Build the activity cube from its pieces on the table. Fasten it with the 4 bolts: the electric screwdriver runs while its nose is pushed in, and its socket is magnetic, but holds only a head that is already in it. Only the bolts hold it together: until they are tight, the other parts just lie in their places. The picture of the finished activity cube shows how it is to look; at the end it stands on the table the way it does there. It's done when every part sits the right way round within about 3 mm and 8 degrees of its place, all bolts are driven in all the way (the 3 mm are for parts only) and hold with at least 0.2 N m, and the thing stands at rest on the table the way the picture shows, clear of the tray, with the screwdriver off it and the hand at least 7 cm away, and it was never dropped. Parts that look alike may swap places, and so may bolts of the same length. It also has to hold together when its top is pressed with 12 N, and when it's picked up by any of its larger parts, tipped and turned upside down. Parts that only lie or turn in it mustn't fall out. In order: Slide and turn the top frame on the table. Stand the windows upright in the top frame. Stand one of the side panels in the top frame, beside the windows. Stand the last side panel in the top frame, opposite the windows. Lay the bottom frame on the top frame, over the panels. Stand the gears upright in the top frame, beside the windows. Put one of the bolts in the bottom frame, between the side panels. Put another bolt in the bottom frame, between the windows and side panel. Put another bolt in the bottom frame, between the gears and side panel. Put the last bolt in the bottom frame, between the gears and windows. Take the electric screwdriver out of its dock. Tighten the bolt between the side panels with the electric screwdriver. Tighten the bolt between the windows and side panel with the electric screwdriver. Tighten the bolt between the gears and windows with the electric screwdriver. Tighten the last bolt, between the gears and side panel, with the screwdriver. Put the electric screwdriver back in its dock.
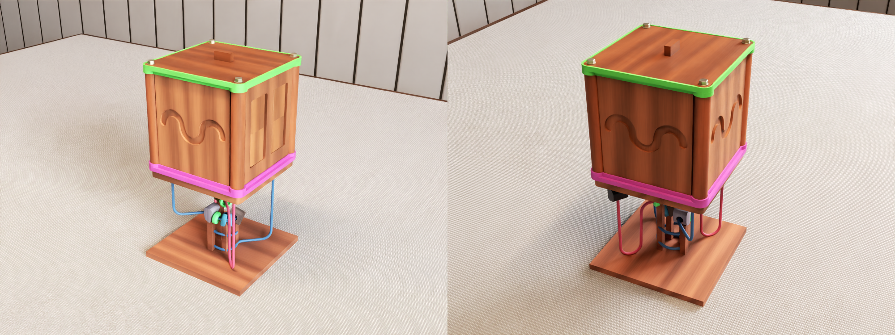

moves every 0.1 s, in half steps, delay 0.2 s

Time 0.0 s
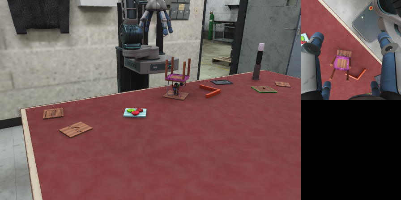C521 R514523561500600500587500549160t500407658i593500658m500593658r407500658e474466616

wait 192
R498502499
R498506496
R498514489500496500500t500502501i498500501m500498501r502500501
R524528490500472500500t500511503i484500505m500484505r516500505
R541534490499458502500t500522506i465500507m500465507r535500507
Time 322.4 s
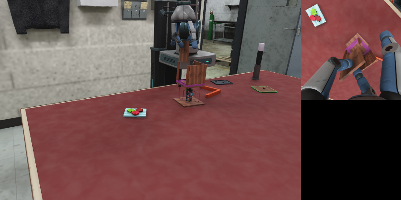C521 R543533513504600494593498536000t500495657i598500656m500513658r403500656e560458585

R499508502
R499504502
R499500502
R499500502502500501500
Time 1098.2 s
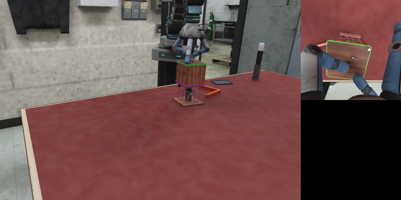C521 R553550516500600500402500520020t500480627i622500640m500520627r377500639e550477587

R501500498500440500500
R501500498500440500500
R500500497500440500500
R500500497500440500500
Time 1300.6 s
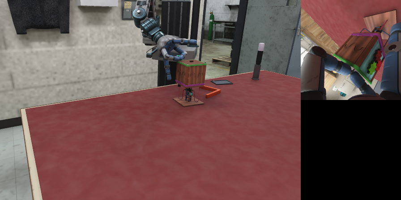C521 R544554519560555442569500572005t500488626i617500644m500511626r388500648e500473608

R499500502491502491500
R500500500495500494500
R502500501495500494500
R500498500491500491500
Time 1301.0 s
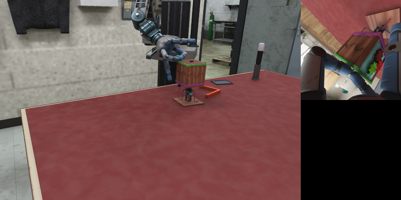C521 R544554519562550439570500571005t500488626i617500644m500511626r388500648e499474608

R499498502493500493500
hold
hold
hold
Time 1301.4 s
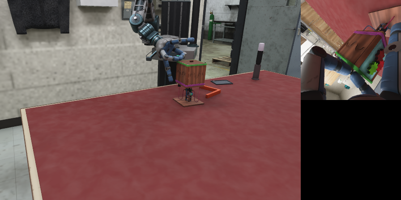C521 R544554519564544437570500571005t500488626i617500644m500511626r388500648e497477607

hold
hold
hold
hold
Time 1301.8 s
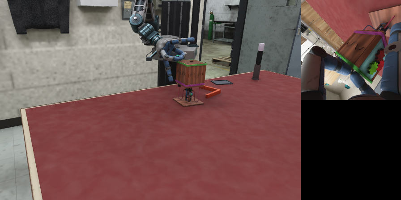C521 R544554519564544437570500571005t500488626i617500644m500511626r388500648e497477607

hold
hold
hold
hold
hold
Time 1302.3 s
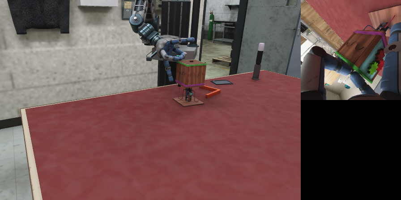C521 R544554519564544437570500571005t500488626i617500644m500511626r388500648e497477607

hold
hold
hold
hold
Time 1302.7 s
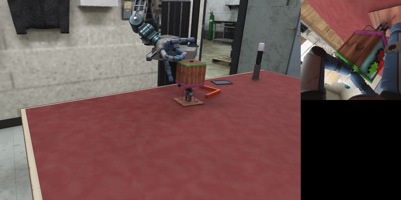C521 R544554519564544437570500571005t500488626i617500644m500511626r388500648e497477607

Rm500499500
hold
hold
Rt500501500
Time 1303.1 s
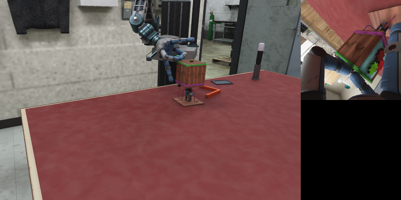C521 R544554519564544437570500571004t500488626i617500644m500511626r388500648e497477607

hold
hold
hold
hold
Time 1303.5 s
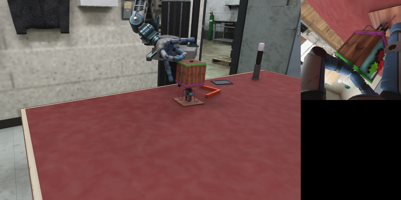C521 R544554519564544437570500571003t500488626i617500644m500511626r388500648e497477607

Rr499500499
Ri501500499r498500499
Rr497500498
Ri502500498r498500498
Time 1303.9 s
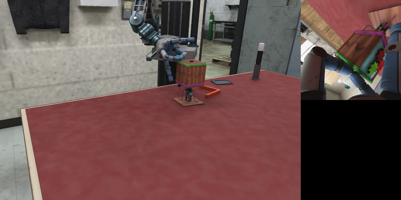C521 R544554519564544437570500571003t500488626i617500644m500511626r388500648e497477607

Rr496500497
Rr495500496
Ri501500499
hold
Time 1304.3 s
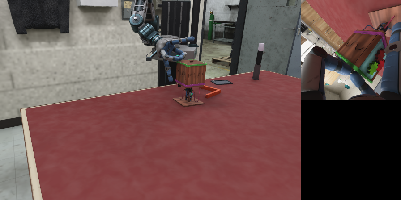C521 R544554519564544437570500571003t500488626i619500643m500511626r385500646e497477607

hold
Ri501500499r499500499
hold
hold
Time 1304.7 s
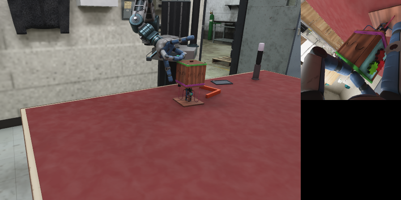C521 R544554519564544437570500571003t500488626i619500642m500511626r381500643e497477607

hold
Rt500500501
Rr499500499
hold
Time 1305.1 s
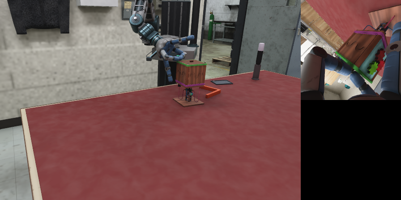C521 R544554519564544437570500571003t500488626i620500642m500511626r380500642e497477607

Ri501500499m500501501
Rt500498500i502500498m500502501r498500498
Rt500497500i503500497m500504501r497500497
Rt500497500i503500497m500504501r497500497
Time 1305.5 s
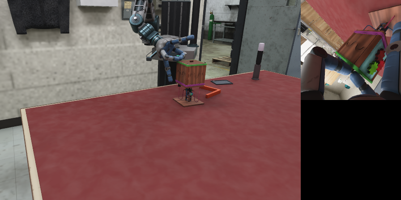C521 R544554519564544437570500571004t500488627i620500641m500511627r380500641e497477607

Rt500498500
hold
Ri501500499
hold
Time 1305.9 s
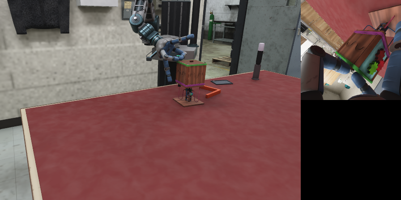C521 R544554519564544437570500571010t500485627i623500639m500515628r377500639e497477607

hold
hold
hold
hold
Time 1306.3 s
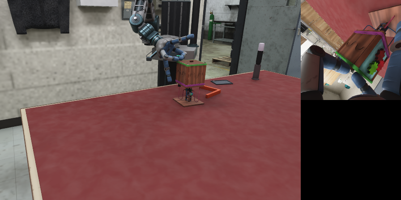C521 R544554519564544437570500571011t500485627i624500638m500515628r376500639e497477607

hold
hold
hold
hold
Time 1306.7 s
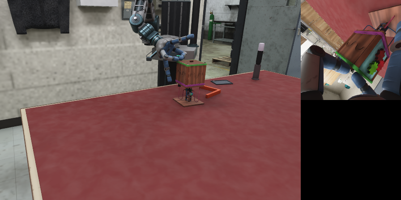C521 R544554519564544437570500571011t500485627i624500638m500515628r376500639e497477607

hold
hold
hold
hold
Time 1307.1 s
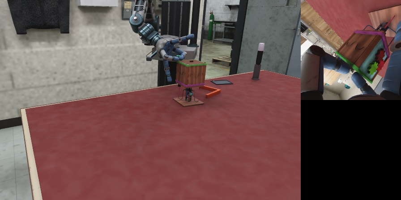C521 R544554519564544437570500571011t500485627i624500638m500515628r376500639e497477607

hold
hold
hold
hold
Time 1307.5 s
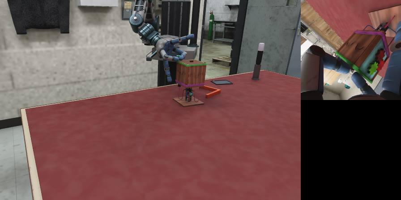C521 R544554519564544437570500571011t500485627i624500638m500515628r376500639e497477607

hold
hold
hold
hold
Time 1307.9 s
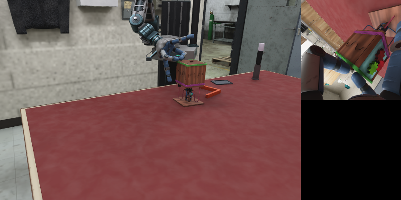C521 R544554519564544437570500571011t500485627i624500638m500515628r376500639e497477607

hold
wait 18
R500496500
R500492500502500501500
R500488500504500505500
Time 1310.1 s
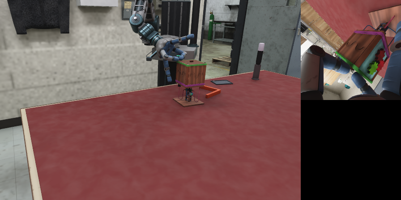C521 R544554519564544437570500571011t500485627i624500638m500515628r376500639e497477607

R501484498511498512500
R501484498523498523500
R500484497530498534500
R500482497534498539500
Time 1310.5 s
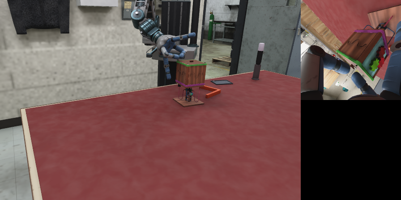C521 R544551519562552440569500572011t500485627i624500638m500515628r376500639e499474608

R500482497533498536500
R500486497526500528500
R501490498516500519500
R500496500508500510500
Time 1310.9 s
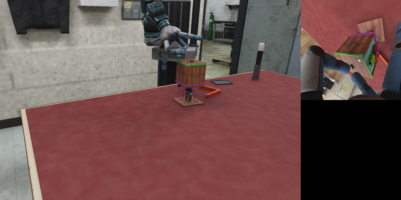C521 R544549519548575455568500573011t500485627i624500638m500515628r376500638e507467610

hold
R500500500
hold
hold
hold
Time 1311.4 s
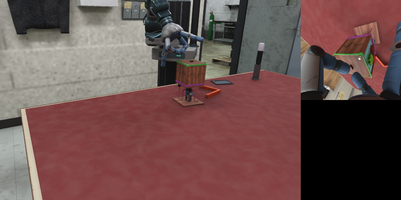C521 R544548519541582461568501573011t500485627i624500638m500515628r376500638e511466609

R504500505504506498500
R509498511510512497500m500499499
R519498521517522497500t500502499i498500502m500497498
R529500535523532494500t500504497i495500504m500494495r503500503
R540504550529540494500t500506495i493500506m500491492r507500506
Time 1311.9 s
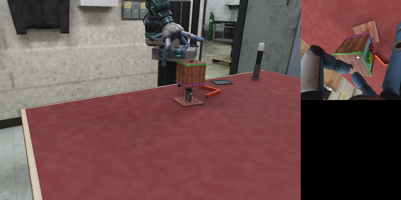C521 R545547520541583461572497570011t500485627i624500638m500515628r376500638e512466610

R548508563531544495500i493500505m500493494r507500506
R554512570528546495500t500498503i504500497m500503504r497500497
R556516574527544497500m500506506
R555520575524540497500
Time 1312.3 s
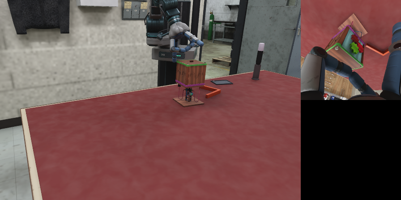C521 R553548530535588467588482545000t500490623i618500643m500507621r382500643e518461615

R556524574523538499500
R556526574520538499500
R556530574519536501500
R556532574519536501500
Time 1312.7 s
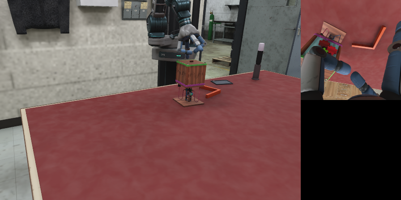C521 R565553546528592473596474512007t500487627i624500638m500513627r376500638e525457622

R557534572519536501500
R557536575517536500500
R557538575516536502500
R556542574516536502500
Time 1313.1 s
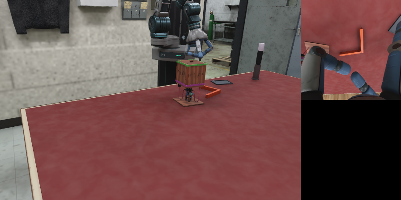C521 R577560562522595479595474481007t500487627i624500638m500513627r376500638e532455626

R554546572515538503500
R553548571515538503500
R552550568515538503500
R550552565512540504500
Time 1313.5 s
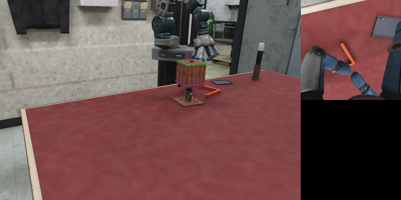C521 R589569578516598484586479453007t500487627i624500638m500513627r376500638e542455626

R547554565514542505500
R544556563514542505500
R540560558513544506500
R536562550511544508500
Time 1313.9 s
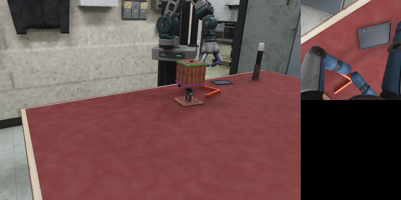C521 R600580592509599491568487428007t500487627i624500638m500513627r376500638e558458623

R533560540510542507500
R524548529507532505500
R515530518505522503500
R506514509
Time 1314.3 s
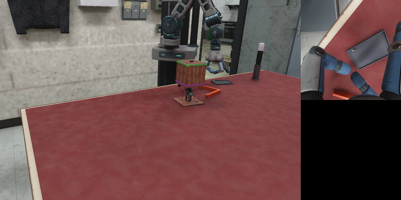C521 R607592602502600496545496411007t500487627i624500638m500513627r376500638e577464620

hold
hold
R498500499500500500500
hold
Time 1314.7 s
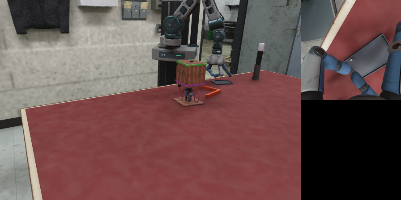C521 R610598606500600499533499405007t500487627i624500638m500513627r376500638e582467620

hold
R500498500
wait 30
R500502500
R500508503t500502499i499500501m500498499r502500502
R503516507500498500500t500503497i496500503m500495496r505500505
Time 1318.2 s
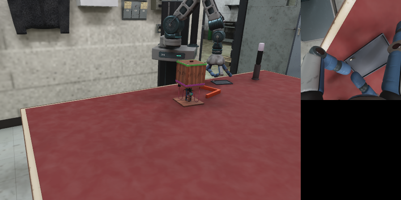C521 R609598606500600499533499405007t500487627i624500638m500513627r376500638e582467620

R505522511500496500500t500505495i493500506m500492493r507500506
R506526509501494498500t500504497i493500506m500493495r507500506
R503524507t500498503i504500497m500503504r496500496
R500518503
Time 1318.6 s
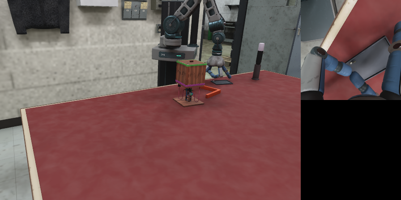C521 R610600607500600499533500406002t500489625i621500640m500510625r379500641e585469619

R498514499t500498503i502500498r494500494
R497512493i502500498
R500508490i502500498r499500500
R502506487r500500501
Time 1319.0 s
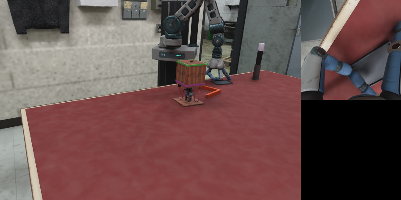C521 R611604608500600500536500407003t500488627i623500639m500511627r376500638e588472618

R503504485r500500501
R503504485i498500501
R505504486i498500502r502500502
R506502487r503500503
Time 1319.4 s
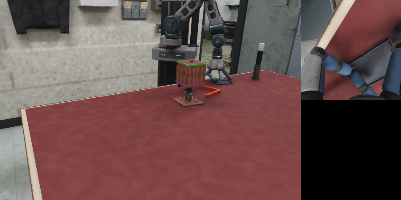C521 R611605606500600500536500407004t500489627i627500636m500511627r373500635e588472617

R508502489i498500502
R508502489i496500504r504500504
R507496493i495500505
R505490496r505500504
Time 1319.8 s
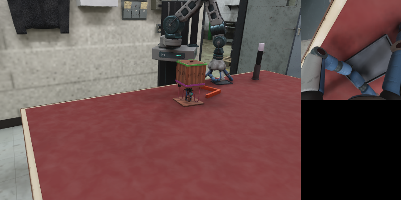C521 R612605604500600500535500406004t500489627i627500635m500511627r373500635e588473616

R501486498i495500504r504500504
R494486501i498500502r502500502
R496490502i501500499r499500499
Ri502500498
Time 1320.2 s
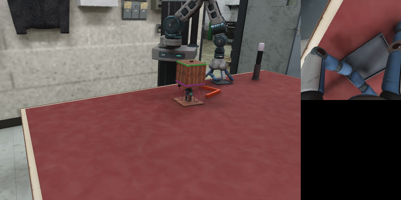C521 R613603603500600500535500406004t500489627i622500640m500511627r377500639e587472616

hold
Ri501500499
Re517494500
hold
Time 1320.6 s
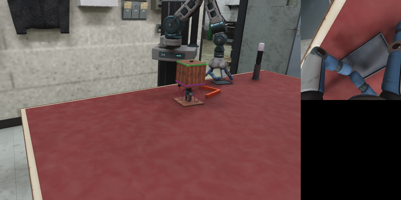C521 R612602603500600500535500406004t500489627i624500639m500511627r376500639e586471617

R502498501499496502500
R498492496498490499500t500498500m500502500
R501490496500484500500
R502488497500478500500t500499500
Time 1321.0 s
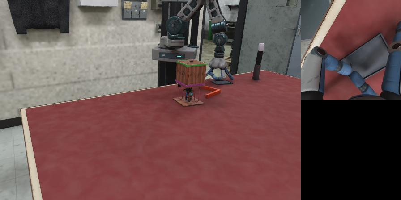C521 R612602603500600500537500407004t500489627i624500638m500511627r376500638e588470617

R502488497500472500500
R501488496500472500500
R502490497500474500500
R502494497500478500500
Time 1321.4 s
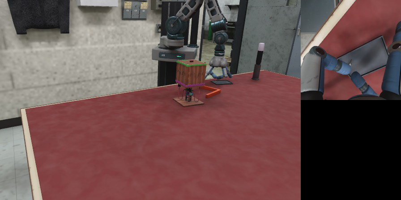C521 R613600602500600500548499412007t500487627i624500638m500513627r376500638e586469617

R501496498500486500500
R501498498500492500500
R500500500
hold
